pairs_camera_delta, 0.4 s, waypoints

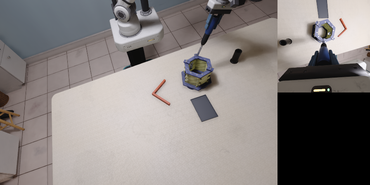R 366 -335 862, -11 66 74, -96 11 -24, 34. Base. Camera 937, -17 -50 -85

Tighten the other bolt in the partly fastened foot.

position x=+12 y=-5 z=+5 rotation rx=-2.6 ry=-3.2 rz=+2.6 grip=-15 | base forward=+1 left=+0 turn_left=+0.0
